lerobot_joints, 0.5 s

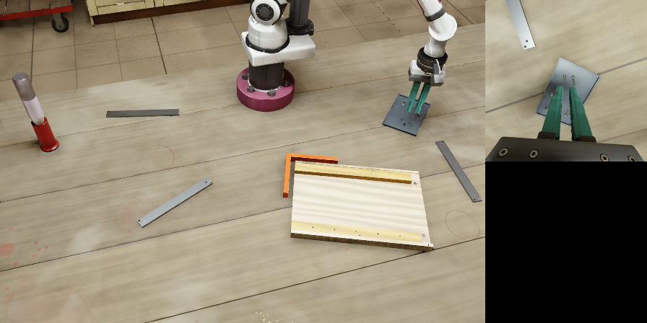R joints -58 41 100 -14 46 -108, 228 350 816, 1 -2 -100, -42 -91 1, 11. Camera 1045 -352 1668, -65 18 -74, 26 97 0
{"j1.pos": -57.5, "j2.pos": 41.0, "j3.pos": 99.7, "j4.pos": -14.0, "j5.pos": 46.4, "j6.pos": -108.0, "grip.pos": 14}

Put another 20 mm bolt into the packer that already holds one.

{"j1.pos": -55.1, "j2.pos": 48.8, "j3.pos": 91.9, "j4.pos": 10.7, "j5.pos": 56.4, "j6.pos": -140.8, "grip.pos": 14}
